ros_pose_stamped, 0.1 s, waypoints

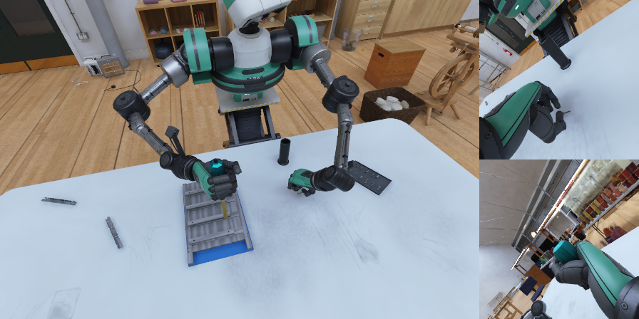R 617 -153 300, 17 98 6, 97 -18 19, 0, tips 36 64 103, 20 36 71, 5 34 72, -9 29 69, -20 28 68. L 510 68 22, -5 -6 -100, 92 37 -7, 0, tips 17 -36 106, 18 -57 108, 6 -44 74, -10 -40 66, -21 -39 59. Base. Camera 956 -221 694, -70 12 -71, 21 98 -5
right_pose: {position: {x: 0.6167, y: -0.1529, z: 0.3004}, orientation: {x: -0.478, y: -0.490, z: -0.600, w: 0.414}}
right_gripper: {position: 0.0000}
right_thumb: {thumb_x: 0.0359, thumb_y: 0.0639, thumb_z: 0.1029}
right_index: {index_x: 0.0196, index_y: 0.0358, index_z: 0.0713}
right_middle: {middle_x: 0.0054, middle_y: 0.0344, middle_z: 0.0715}
right_ring: {ring_x: -0.0088, ring_y: 0.0294, ring_z: 0.0686}
right_little: {little_x: -0.0202, little_y: 0.0279, little_z: 0.0675}
left_pose: {position: {x: 0.5104, y: 0.0678, z: 0.0220}, orientation: {x: -0.558, y: -0.829, z: 0.038, w: 0.006}}
left_gripper: {position: 0.0000}
left_thumb: {thumb_x: 0.0173, thumb_y: -0.0362, thumb_z: 0.1065}
left_index: {index_x: 0.0185, index_y: -0.0572, index_z: 0.1076}
left_middle: {middle_x: 0.0062, middle_y: -0.0436, middle_z: 0.0742}
left_ring: {ring_x: -0.0095, ring_y: -0.0400, ring_z: 0.0664}
left_little: {little_x: -0.0210, little_y: -0.0386, little_z: 0.0595}
base: {forward: 0.0000, left: 0.0000, turn_left: 0.000}

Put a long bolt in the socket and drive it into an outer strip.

right_pose: {position: {x: 0.6162, y: -0.1527, z: 0.3010}, orientation: {x: -0.480, y: -0.492, z: -0.598, w: 0.412}}
right_thumb: {thumb_x: 0.0334, thumb_y: 0.0744, thumb_z: 0.0963}
right_index: {index_x: 0.0215, index_y: 0.0448, index_z: 0.0523}
right_middle: {middle_x: 0.0054, middle_y: 0.0435, middle_z: 0.0516}
right_ring: {ring_x: -0.0101, ring_y: 0.0394, ring_z: 0.0476}
right_little: {little_x: -0.0211, little_y: 0.0399, little_z: 0.0486}
left_pose: {position: {x: 0.5092, y: 0.0680, z: 0.0096}, orientation: {x: -0.559, y: -0.829, z: 0.036, w: 0.005}}
left_thumb: {thumb_x: 0.0174, thumb_y: -0.0363, thumb_z: 0.1065}
left_index: {index_x: 0.0184, index_y: -0.0570, index_z: 0.1075}
left_middle: {middle_x: 0.0061, middle_y: -0.0439, middle_z: 0.0742}
left_ring: {ring_x: -0.0095, ring_y: -0.0399, ring_z: 0.0664}
left_little: {little_x: -0.0208, little_y: -0.0386, little_z: 0.0596}
base: {forward: 0.0000, left: 0.0008, turn_left: 0.000}
